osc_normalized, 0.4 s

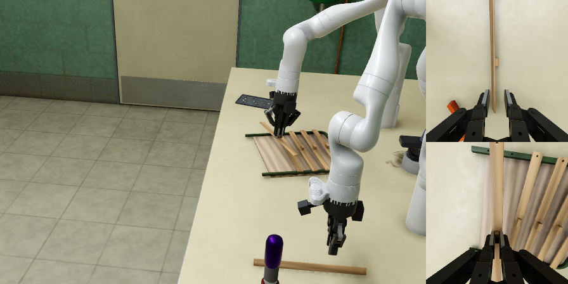R 475 2 103, 7 9 -99, -91 -41 -10, 7. L 343 547 87, 0 -2 -100, 3 -100 2, 26. Camera 543 1535 884, 9 -87 -48, -99 -12 3

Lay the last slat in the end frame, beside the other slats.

[0.021, -0.030, -0.206, -0.117, 0.101, -0.223, 1.00, -0.008, 0.030, -0.072, 0.015, -0.004, -0.011, 0.39]
